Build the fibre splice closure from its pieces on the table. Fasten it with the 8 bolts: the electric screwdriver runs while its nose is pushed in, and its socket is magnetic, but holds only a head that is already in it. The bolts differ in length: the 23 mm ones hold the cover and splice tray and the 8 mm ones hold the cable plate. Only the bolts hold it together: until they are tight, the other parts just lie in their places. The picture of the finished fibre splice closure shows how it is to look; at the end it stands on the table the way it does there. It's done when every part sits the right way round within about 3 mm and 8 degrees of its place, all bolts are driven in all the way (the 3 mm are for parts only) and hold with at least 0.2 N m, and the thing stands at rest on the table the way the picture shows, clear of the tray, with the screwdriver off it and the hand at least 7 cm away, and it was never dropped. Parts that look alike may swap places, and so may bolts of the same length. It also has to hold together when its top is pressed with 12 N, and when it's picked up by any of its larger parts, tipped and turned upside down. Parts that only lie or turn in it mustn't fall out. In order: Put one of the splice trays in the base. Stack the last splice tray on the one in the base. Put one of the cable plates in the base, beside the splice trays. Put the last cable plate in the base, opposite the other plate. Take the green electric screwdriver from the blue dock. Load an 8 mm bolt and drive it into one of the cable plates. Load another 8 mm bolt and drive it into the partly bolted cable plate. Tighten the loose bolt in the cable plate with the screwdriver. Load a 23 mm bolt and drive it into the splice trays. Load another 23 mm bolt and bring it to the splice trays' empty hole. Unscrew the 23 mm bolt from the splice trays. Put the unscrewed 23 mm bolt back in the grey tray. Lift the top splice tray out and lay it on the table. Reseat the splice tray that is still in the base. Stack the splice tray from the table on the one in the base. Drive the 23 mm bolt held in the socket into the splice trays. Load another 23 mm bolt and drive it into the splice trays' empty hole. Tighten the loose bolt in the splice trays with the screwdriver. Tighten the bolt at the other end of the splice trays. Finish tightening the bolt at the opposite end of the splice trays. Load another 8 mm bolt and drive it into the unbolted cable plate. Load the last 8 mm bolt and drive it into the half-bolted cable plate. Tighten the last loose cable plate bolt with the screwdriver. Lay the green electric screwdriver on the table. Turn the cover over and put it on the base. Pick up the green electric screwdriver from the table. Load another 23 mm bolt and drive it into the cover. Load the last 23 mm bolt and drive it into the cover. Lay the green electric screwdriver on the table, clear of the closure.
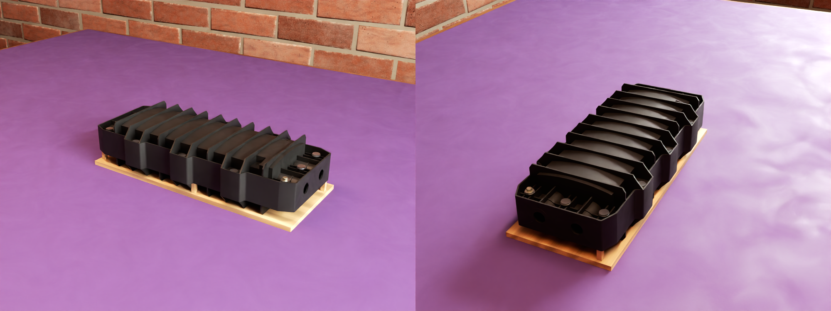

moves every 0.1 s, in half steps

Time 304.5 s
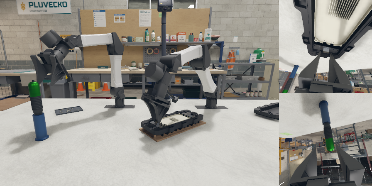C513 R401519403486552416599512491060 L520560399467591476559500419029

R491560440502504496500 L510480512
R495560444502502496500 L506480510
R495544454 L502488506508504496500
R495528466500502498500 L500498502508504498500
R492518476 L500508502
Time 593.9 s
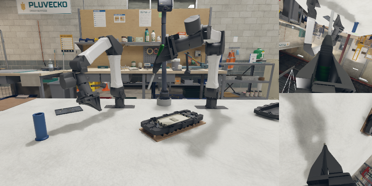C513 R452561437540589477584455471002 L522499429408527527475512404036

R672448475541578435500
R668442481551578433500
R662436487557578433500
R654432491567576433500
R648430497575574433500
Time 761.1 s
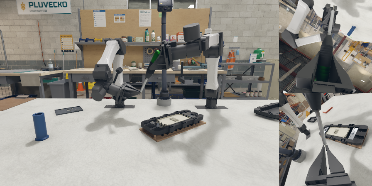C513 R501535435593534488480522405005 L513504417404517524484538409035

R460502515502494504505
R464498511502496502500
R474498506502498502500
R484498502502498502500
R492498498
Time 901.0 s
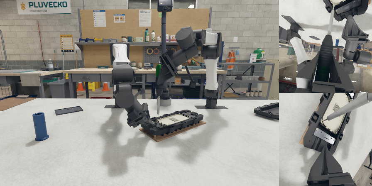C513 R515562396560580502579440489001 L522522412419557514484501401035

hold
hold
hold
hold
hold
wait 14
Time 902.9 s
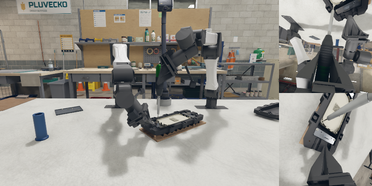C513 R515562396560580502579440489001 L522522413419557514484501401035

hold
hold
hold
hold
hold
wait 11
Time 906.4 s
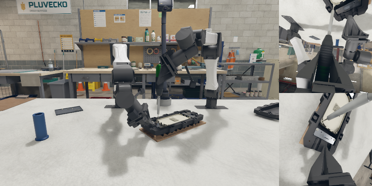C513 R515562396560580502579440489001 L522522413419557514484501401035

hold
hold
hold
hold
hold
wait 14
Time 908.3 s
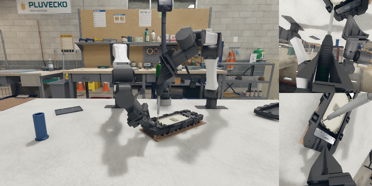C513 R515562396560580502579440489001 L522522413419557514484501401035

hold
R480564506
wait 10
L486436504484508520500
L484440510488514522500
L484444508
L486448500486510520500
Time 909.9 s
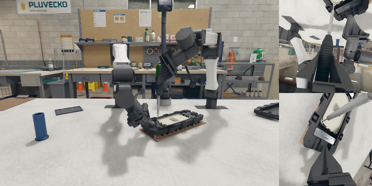C513 R515562396560580502579440489001 L522522413419557515483501402035

L488450498486508518500
L488452498
hold
hold
hold
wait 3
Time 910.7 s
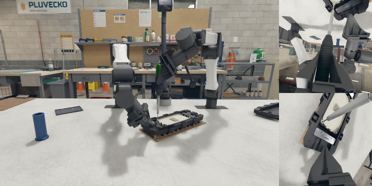C513 R515562396560580502579440489001 L522522412419557514482500402035

hold
hold
hold
hold
hold
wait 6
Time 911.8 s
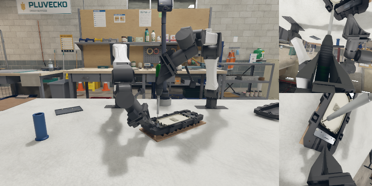C513 R515562396560580502579440489001 L522522412419557514482500402035

hold
hold
hold
hold
hold
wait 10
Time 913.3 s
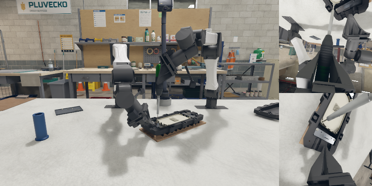C513 R515562396560580502579440489001 L522522412419557514482500402035

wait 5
L486450500
L484448504488510520500
L484446504488512520500
L486448502488508518500
L488452500490504516500
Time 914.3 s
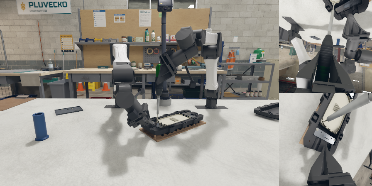C513 R515562396561580502579440489001 L522522412419557515482499402035

L488452498
hold
hold
hold
hold
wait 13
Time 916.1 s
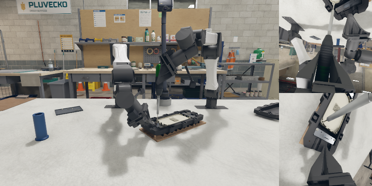C513 R515562396561580502579440489001 L522522412419557515482499402035

hold
hold
hold
hold
hold
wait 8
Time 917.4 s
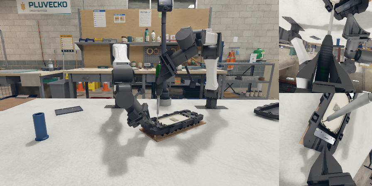C513 R515562396561580502579440489001 L522522412419557515482499402035

hold
hold
hold
hold
hold
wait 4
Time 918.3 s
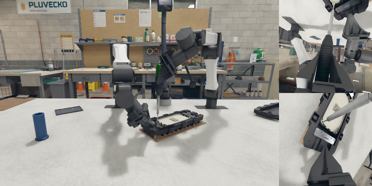C513 R515562396561580502579440489001 L522522412419557515482499402035

L488450500
L486448506494508518500
L484446508494508520500
L486448504492506518500
L488450500490504516500
L488452498
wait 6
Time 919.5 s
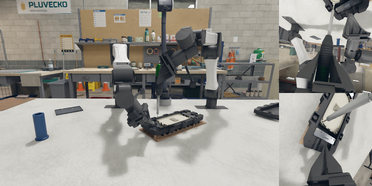C513 R515562396561580502579440489001 L522522413419557515482499402035

hold
hold
hold
hold
hold
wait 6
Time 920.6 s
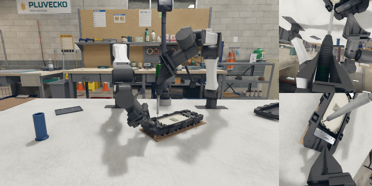C513 R515562396561580502579440489001 L522522413419557515482499402035

hold
hold
hold
hold
hold
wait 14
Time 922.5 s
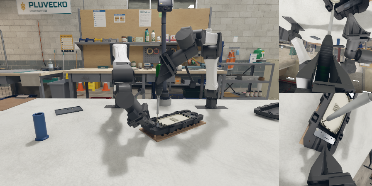C513 R515562396561580502579440489001 L522522413419557515482499402035

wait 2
L488464496492504514500
L486482492496504510500
L484492492498504508500
L484498492
L486504492500502506500
L488506492502502504500
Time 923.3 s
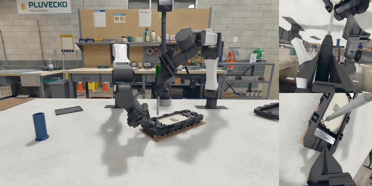C513 R515562396561580502579440489001 L522523412419557515482500402035

L490508492502502504500
L490510494502502502500
L492506494
hold
hold
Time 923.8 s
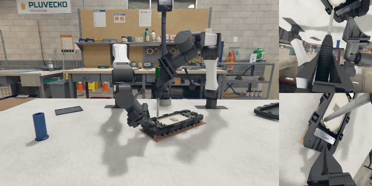C513 R515562396561579502579440489001 L521525412420558516482502402035

hold
hold
hold
hold
hold
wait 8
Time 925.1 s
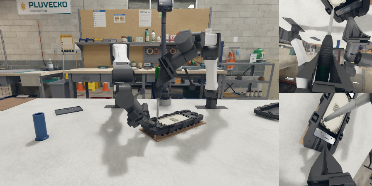C513 R515562396561579502579440489001 L521525412420558516482502402035

hold
hold
hold
hold
hold
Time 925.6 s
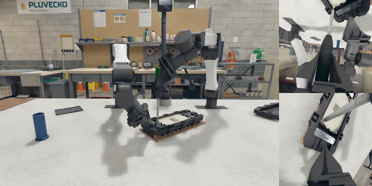C513 R515562396561579502579440489001 L521525412420558516482502402035

hold
hold
hold
hold
hold
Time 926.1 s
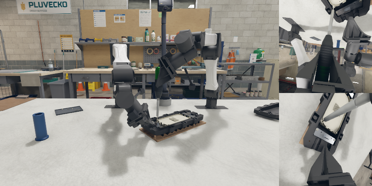C513 R515562396561579502579440489001 L521525412420558516481502402035

hold
hold
hold
hold
L492496494
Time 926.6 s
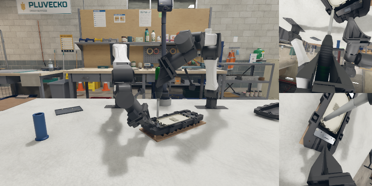C513 R515562396561579502579440489001 L521526412420558516481502402035

hold
hold
hold
hold
hold
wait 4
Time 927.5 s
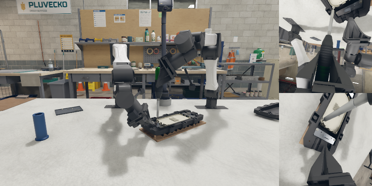C513 R515562396561579502579440489001 L521526412420558516481502402035

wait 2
L494472496494502510500
L494430502486502518500
L496412500480502520500
L500414492476498518500
hold
L496414496478500518500
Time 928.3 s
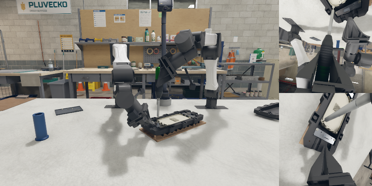C513 R515562396561579502579440489001 L522525412420558515482501402035

L492436498486504518500
L484472496494504512500
L484494494500504508500
L484504494502502504500
L486510494
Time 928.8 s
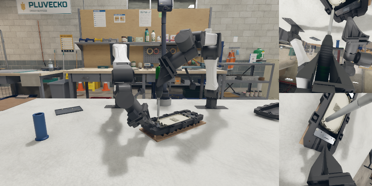C513 R515562396561579502579440489001 L522525412420558515482501402035

L488512494502502502500
L490510494502502502500
hold
hold
hold
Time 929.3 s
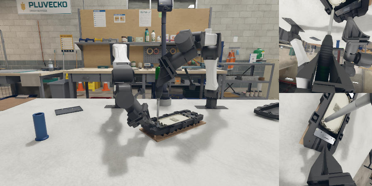C513 R515562396561579502579440489001 L521525412420558516482501402035

hold
hold
hold
hold
hold
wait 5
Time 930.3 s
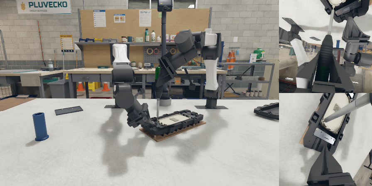C513 R515562396561579502579440489001 L521525412420558516482501402035

hold
hold
hold
hold
hold
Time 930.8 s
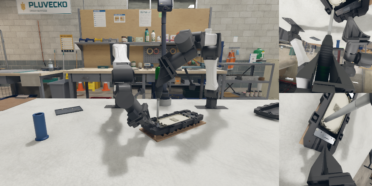C513 R515562396561579502579440489001 L521525412420558516482501402035

hold
hold
hold
hold
hold
hold
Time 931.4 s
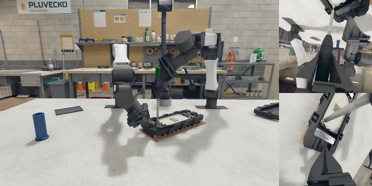C513 R515562396561579502579440489001 L521525412420558516482502402035

hold
hold
hold
hold
hold
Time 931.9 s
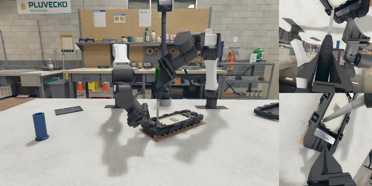C513 R515562396561579502579440489001 L521527412421558516482503402035

hold
hold
hold
hold
hold
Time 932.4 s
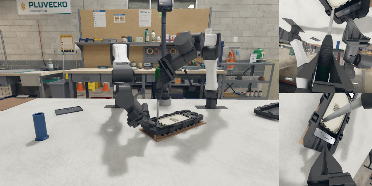C513 R515562396561579502579440489001 L521527412420558517482503402035

hold
hold
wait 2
L494484496496500506500
L496440502488502514500
L496406506482502522500
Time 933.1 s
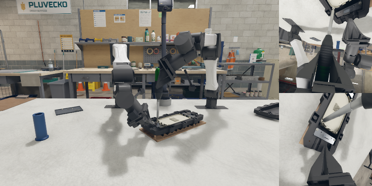C513 R515562396561579502579440489001 L521527412420558516482503402035

L498402508484502522500
L498404508486500520500
L496408508484502520500
L494426506486502518500
L488462498492502512500
L486492494496502508500
L486502492498502504500
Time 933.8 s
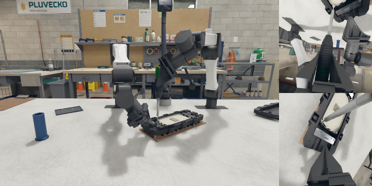C513 R515562396561579502579440489001 L521525412420557516482502402035

L488510492500502502500
L490514492
L490514492502500502500
L492508494500500502500
hold
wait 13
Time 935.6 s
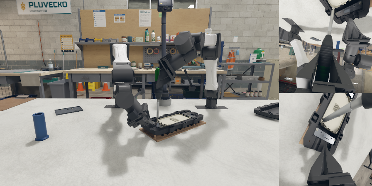C513 R515562396561579502579440489001 L521527412420558517482503402035

hold
hold
hold
hold
hold
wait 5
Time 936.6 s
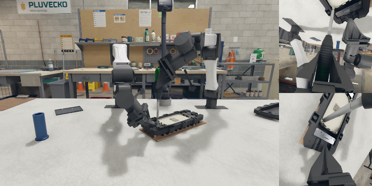C513 R515562396561579502579440489001 L521527412420558517482503402035

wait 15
L492498494498502504500
L494462500492502512500
L494420504484504520500
L496412500476504520500
L498416492472502517500
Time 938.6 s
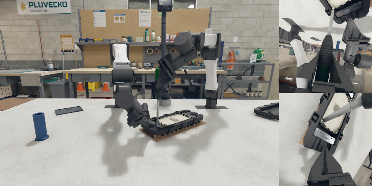C513 R515562396561579502579440489001 L521526412420558516482503402035

L496416494474504518500
L494420500480504520500
L488452498490504514500
L484488496498504508500
L484502494500504506500
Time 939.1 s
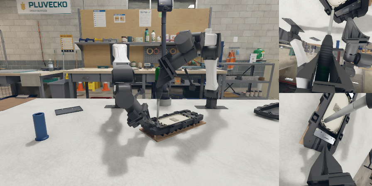C513 R515562396561579502579440489001 L521526412420558516482501402035

L486510494502502504500
L488514492502502502500
L490512494502502502500
L492512492
hold
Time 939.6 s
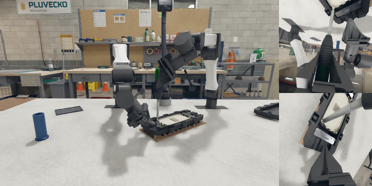C513 R515562396561579502579440489001 L521527412420558516482502402035

hold
L490512494
hold
hold
hold
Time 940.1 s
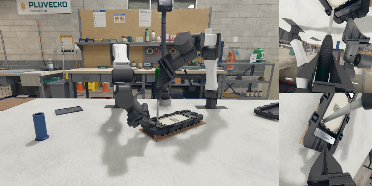C513 R515562396561579502579440489001 L521527412420558516482502402035

hold
hold
hold
hold
hold
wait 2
